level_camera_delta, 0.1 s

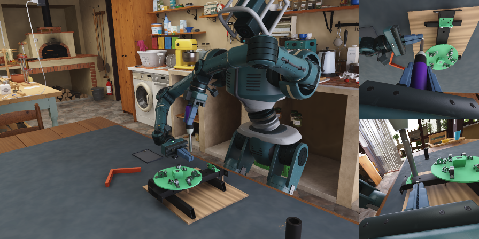R 17 491 1138, 62 19 -76, -77 1 -63, 2. L 17 331 1127, -34 93 -11, 32 0 -95, 29. Base. Camera 584, -1 28 96, 100 5 0

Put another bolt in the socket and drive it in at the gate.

R500500500500500500499 L500504500500500500471 B500500500
